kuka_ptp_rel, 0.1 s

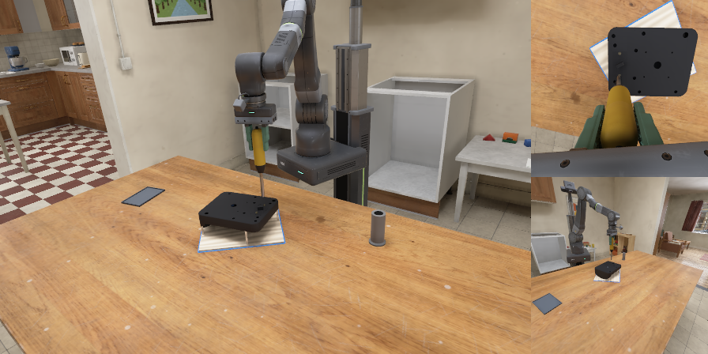R joints -41 29 80 0 72 2, 470 271 281, -2 -1 -100, 63 -77 0, 34. Torso joints 449. Base. Camera 969 1173 630, -45 -80 -40, -85 52 -8

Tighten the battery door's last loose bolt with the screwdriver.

PTP_REL {A1 0.00, A2 0.08, A3 -0.66, A4 0.00, A5 0.57, A6 0.00}
GRIP(23.6)
